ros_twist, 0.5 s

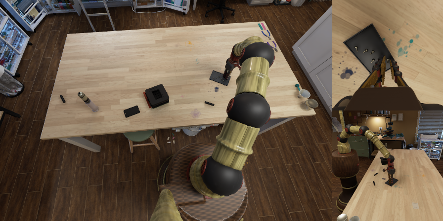R 720 -354 24, 5 -11 -99, 51 -85 12, 13. Base. Camera 41 181 966, 41 -4 -91, -9 -100 0

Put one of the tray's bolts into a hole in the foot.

twist: {linear: {x: 0.000, y: 0.000, z: 0.000}, angular: {x: 0.00, y: 0.00, z: 0.00}}
gripper: {position: 0.007}
cmd_vel: {linear: {x: 0.000, y: 0.000}, angular: {z: 0.000}}
